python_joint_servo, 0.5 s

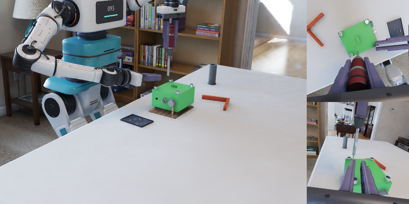R joints 40 63 -70 114 -21 22 -106, 426 -51 154, 29 94 -17, 96 -29 2, 14. L joints 117 16 -99 89 -64 89 -126, 438 34 281, 0 0 -100, -30 -96 -1, 34. Torso joints 335. Camera 1226 -1449 615, -47 81 -34, 86 51 3
right.servo_j([0.697, 1.093, -1.230, 1.987, -0.358, 0.382, -1.849])
right.gripper.move(0.014)
left.servo_j([2.046, 0.286, -1.736, 1.561, -1.123, 1.560, -2.206])
left.gripper.move(0.034)
torso.move(0.335)

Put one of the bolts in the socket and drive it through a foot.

right.servo_j([1.256, 1.235, -1.611, 2.063, -0.962, 0.485, -1.335])
right.gripper.move(0.009)
left.servo_j([2.050, 0.412, -1.770, 1.667, -1.135, 1.535, -2.236])
left.gripper.move(0.000)
torso.move(0.334)
